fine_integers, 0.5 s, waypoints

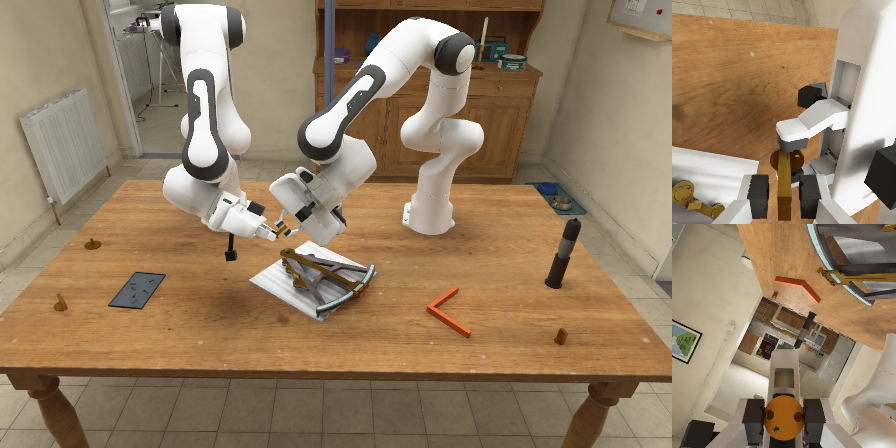R 486 -131 227, 17 89 -42, -90 -3 -44, 24. L 477 -99 244, 31 -74 -59, -28 -67 69, 19. Camera 1387 28 822, -85 0 -53, -1 100 1
48565,-13110,22732,-16585,12063,5581,2372,47711,-9884,24418,22473,-1703,5141,1874

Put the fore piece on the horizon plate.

48535,-13191,22787,-16583,12057,5590,41,47714,-10091,24418,22452,-1692,5152,574
